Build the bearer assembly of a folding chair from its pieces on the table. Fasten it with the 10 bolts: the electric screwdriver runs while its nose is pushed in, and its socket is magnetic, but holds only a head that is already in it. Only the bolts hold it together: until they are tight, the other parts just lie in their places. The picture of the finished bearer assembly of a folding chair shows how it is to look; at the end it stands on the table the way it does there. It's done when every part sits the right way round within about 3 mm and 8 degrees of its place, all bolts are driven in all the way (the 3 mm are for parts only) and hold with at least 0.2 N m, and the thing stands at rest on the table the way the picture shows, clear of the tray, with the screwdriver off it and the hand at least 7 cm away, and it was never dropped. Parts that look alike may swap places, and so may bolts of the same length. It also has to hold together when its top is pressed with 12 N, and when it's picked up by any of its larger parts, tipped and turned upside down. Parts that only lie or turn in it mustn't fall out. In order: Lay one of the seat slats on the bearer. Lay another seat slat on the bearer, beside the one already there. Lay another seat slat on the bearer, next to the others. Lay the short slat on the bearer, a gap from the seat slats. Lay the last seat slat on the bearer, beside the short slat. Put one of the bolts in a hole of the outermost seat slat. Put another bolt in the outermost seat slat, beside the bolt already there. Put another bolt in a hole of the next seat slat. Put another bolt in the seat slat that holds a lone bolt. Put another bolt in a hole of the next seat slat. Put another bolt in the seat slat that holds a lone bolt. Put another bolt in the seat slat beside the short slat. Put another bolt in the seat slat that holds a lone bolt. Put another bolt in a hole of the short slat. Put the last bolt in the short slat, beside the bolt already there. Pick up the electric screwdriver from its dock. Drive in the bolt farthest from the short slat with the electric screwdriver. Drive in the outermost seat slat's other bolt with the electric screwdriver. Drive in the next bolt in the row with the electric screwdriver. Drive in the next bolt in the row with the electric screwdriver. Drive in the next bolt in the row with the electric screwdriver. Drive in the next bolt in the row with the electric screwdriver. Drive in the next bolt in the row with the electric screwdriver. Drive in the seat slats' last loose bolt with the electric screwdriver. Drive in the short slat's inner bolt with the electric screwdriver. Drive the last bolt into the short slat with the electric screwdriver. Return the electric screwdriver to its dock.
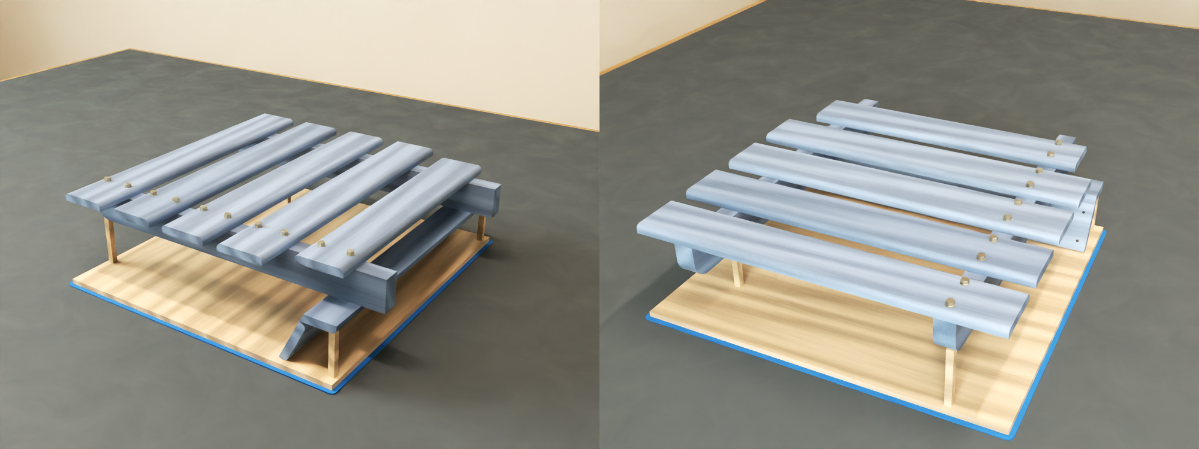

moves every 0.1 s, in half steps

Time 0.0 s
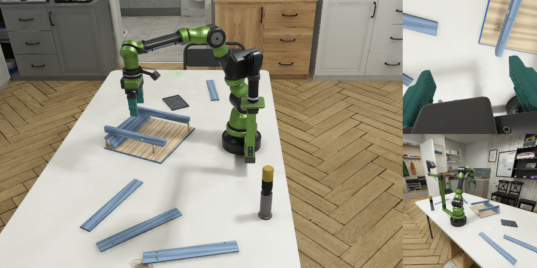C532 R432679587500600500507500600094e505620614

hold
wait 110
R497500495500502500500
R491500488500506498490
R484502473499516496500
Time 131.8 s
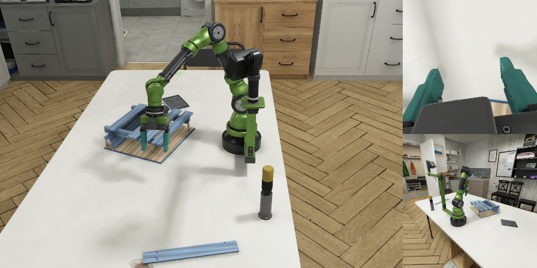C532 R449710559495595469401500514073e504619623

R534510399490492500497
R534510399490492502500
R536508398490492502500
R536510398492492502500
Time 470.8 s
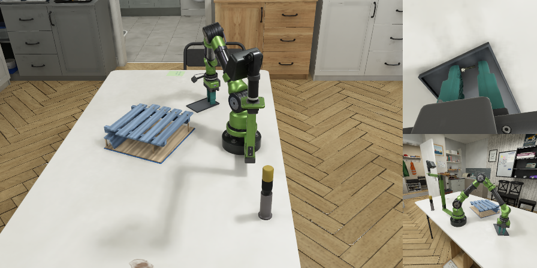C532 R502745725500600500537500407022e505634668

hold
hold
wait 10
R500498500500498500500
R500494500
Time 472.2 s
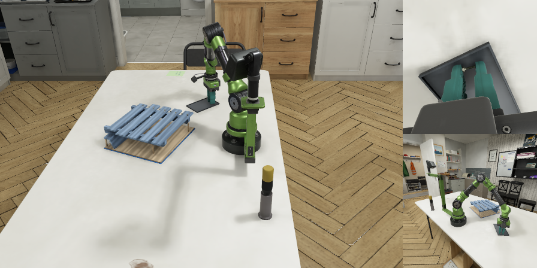C532 R502744725500600501538500407016e505634668

R498490500500494500500
R498486500500484500500
R498484500500472500500
R498486498498462500500
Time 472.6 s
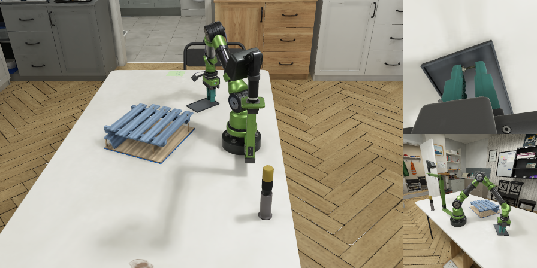C532 R502741725500600500551501414016e506632667

R496492499498456500500
R496496501500452500500
R496500501500450500500e502500500
R498504498500450500500
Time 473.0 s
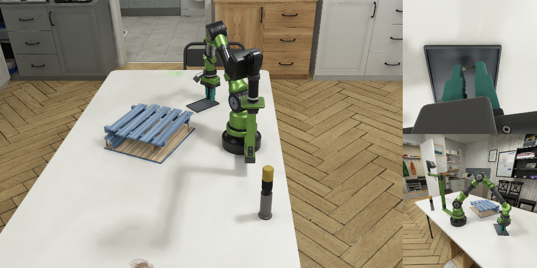C532 R501741725500600500578500438016e508632667

R498508498500456500500
R498512500500466500500e493506504
R498514500500476500500
R496512501500486500500
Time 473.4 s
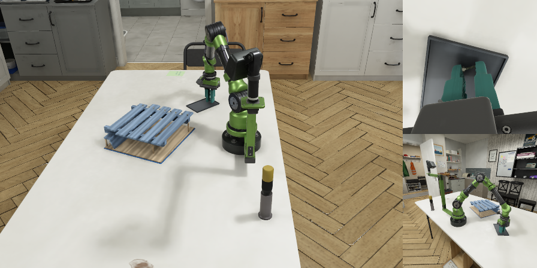C532 R500743725500600500590500457016e507633668

R498510500500494500500
R500508500
hold
hold
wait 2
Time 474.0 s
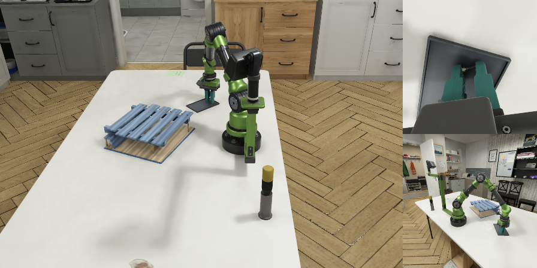C532 R500745725500600500591500459016e507633669

hold
hold
R500500500500500500514
R500500500500500500506
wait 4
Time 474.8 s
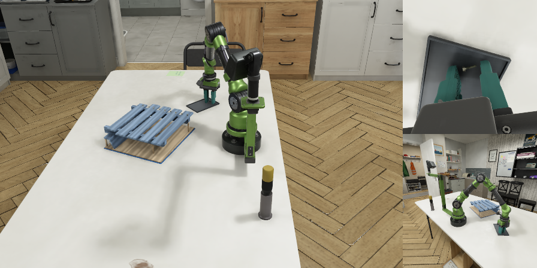C532 R500745725500600500591500459022e507633669

hold
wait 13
R500498500
R500492498
R501486496500504500503
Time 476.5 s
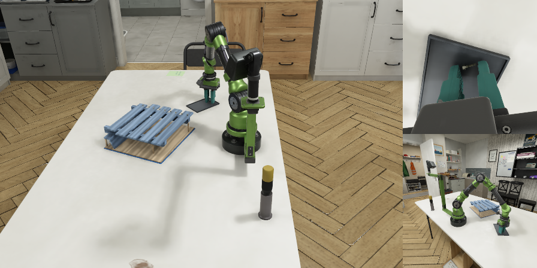C532 R500744724500600500591500459022e507633668

R503482493500512500500
R502480491502524500496
R502480489502536498500
R504484489504546497492
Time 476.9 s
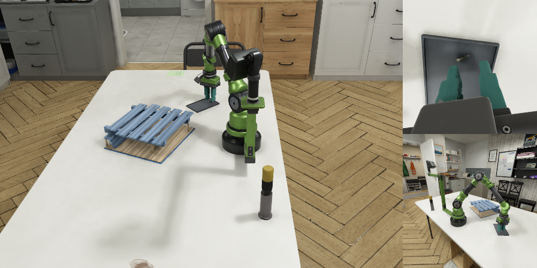C532 R501739722501600501581500441024e507631664

R504488489504552497500
R505490493505554495500
R504490497506554491500
R502492500506554489497
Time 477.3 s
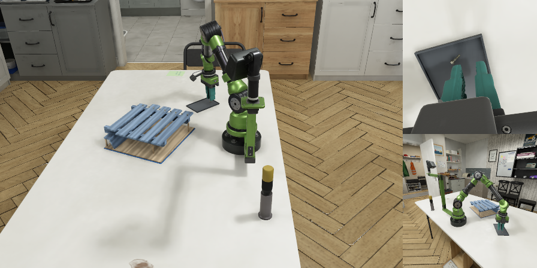C532 R502737721506600504555500417017e502630660

R501494504507554486500
R502494508506554482500
R502494510506552480500
R502496510504552479497
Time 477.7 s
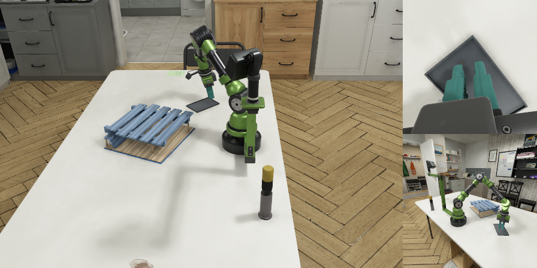C532 R502736723521598503513500401011e493634657

R502498510501550475500
R502498510499548474500
R504496507498548472500
R501498506496544472500
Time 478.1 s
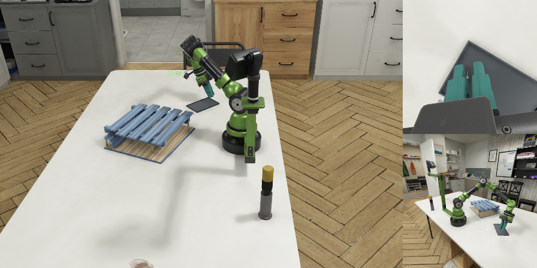C532 R502735724539591491477500403011e482645660

R499500506493536477500
R500502508494526483503
R498502509496516489500
R499502506497508495500
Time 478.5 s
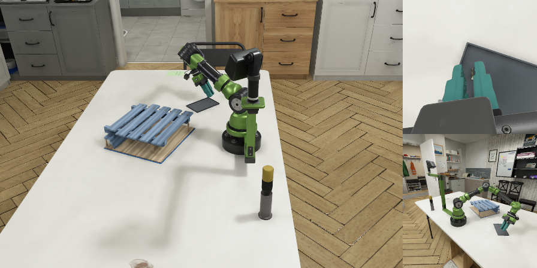C532 R502735726547586480461500408014e479655666

R500502502498504498496
hold
hold
hold
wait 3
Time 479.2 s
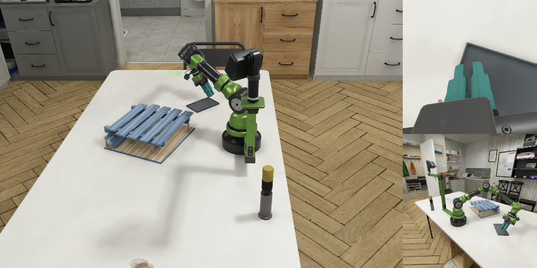C532 R502735726547586479459500409010e479656667

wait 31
R498502502500500498500
R498504502498500492500
R500508500495500485500
R502514498489498476500
